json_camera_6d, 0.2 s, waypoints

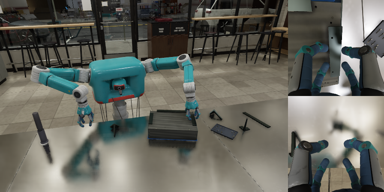R -357 169 1167, 3 89 45, -82 -23 52, 46, tips 0 -29 123, 30 0 123, 0 30 123, -30 0 123. L 329 137 1253, 22 88 42, 75 -43 50, 40, tips 0 24 121, 29 0 123, 0 -30 123, -26 0 122. Base. Camera 793, -3 -89 -45
{"right": {"position": [-0.357, 0.169, 1.167], "rotation": [-0.564, 0.386, -0.730, -0.825, -0.230, 0.516], "gripper": 0.046, "thumb": [0.000, -0.029, 0.123], "index": [0.030, 0.000, 0.123], "middle": [0.000, 0.030, 0.123], "ring": [-0.030, 0.000, 0.123]}, "left": {"position": [0.329, 0.137, 1.253], "rotation": [-0.622, -0.205, 0.755, 0.751, -0.430, 0.501], "gripper": 0.040, "thumb": [0.000, 0.024, 0.121], "index": [0.029, 0.000, 0.123], "middle": [0.000, -0.030, 0.123], "ring": [-0.026, 0.000, 0.122]}, "base": [0.000, 0.000, 0.000]}

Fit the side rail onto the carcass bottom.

{"right": {"position": [-0.357, 0.169, 1.167], "rotation": [-0.565, 0.384, -0.731, -0.824, -0.223, 0.520], "gripper": 0.046, "thumb": [0.000, -0.030, 0.124], "index": [0.030, 0.000, 0.123], "middle": [0.000, 0.031, 0.123], "ring": [-0.030, 0.000, 0.123]}, "left": {"position": [0.327, 0.148, 1.230], "rotation": [-0.640, -0.319, 0.699, 0.767, -0.314, 0.559], "gripper": 0.019, "thumb": [0.000, 0.015, 0.124], "index": [0.015, 0.000, 0.123], "middle": [0.000, -0.015, 0.123], "ring": [-0.014, 0.000, 0.124]}, "base": [-0.001, 0.000, 0.001]}
